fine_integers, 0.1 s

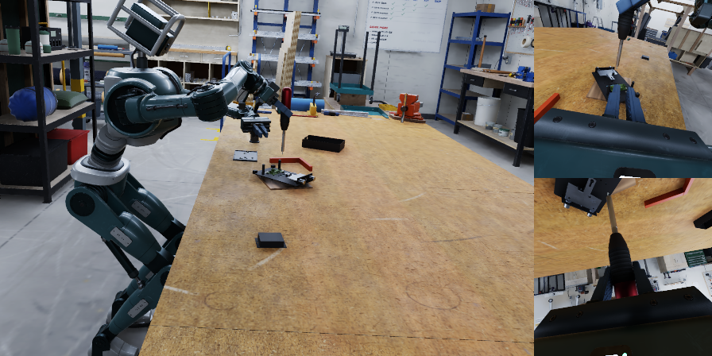R 538 -88 241, 78 13 -61, -17 99 0, 34. L 465 57 128, 30 -94 -18, -95 -30 -2, 12. Base. Camera 413 -1718 511, 4 95 -30, 100 -2 6
53773,-8825,24058,-1831,22253,953,3354,46475,5681,12821,15757,-11761,13381,1170,0,0,0

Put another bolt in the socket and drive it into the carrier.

56214,-13663,22956,-1806,22233,929,6,46377,5996,13293,14990,-10981,14185,1170,-3,5,2
